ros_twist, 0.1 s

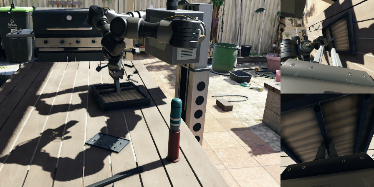R 381 40 56, -15 -5 -99, -2 -100 5, 13. L 429 220 240, -35 -72 -60, 38 47 -79, 25. Base. Camera 804 1387 543, -36 -87 -34, -93 38 2

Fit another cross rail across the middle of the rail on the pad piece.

right_twist: {linear: {x: -0.001, y: 0.000, z: -0.014}, angular: {x: 0.03, y: -0.09, z: 0.00}}
right_gripper: {position: 0.000}
left_twist: {linear: {x: 0.000, y: 0.000, z: 0.000}, angular: {x: 0.00, y: 0.00, z: 0.00}}
left_gripper: {position: 0.025}
cmd_vel: {linear: {x: 0.000, y: 0.000}, angular: {z: 0.00}}
